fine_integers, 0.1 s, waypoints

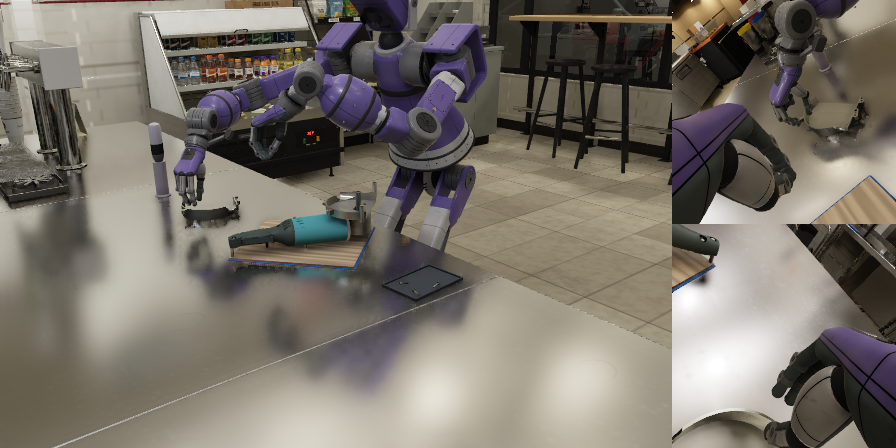R 618 -286 62, 1 0 -100, 93 37 1, 24, tips 15 27 124, 23 66 126, 7 67 125, -10 40 66. L 570 -33 210, 2 -6 -100, -31 95 -7, 0, tips 15 -52 120, 20 -58 126, 4 -50 123, -12 -51 120. Base. Camera 1616 1043 572, -72 -60 -34, -63 77 -2
61824,-28648,6249,17593,26002,91,2445,1511,2679,12416,2331,6589,12570,657,6659,12547,-999,4035,6581,56978,-3304,20960,-4963,30891,-1046,0,1541,-5151,11979,1999,-5760,12563,360,-5015,12312,-1233,-5075,11978,0,0,0

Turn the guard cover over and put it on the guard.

61844,-28624,2855,17583,26001,107,2385,1507,2689,12416,2337,6608,12575,661,6677,12554,-998,4035,6561,57004,-3354,20867,-5090,30866,-1009,50,1800,-6394,11363,2028,-4244,11898,409,-4671,12139,-1210,-5114,11975,-2,-3,-5
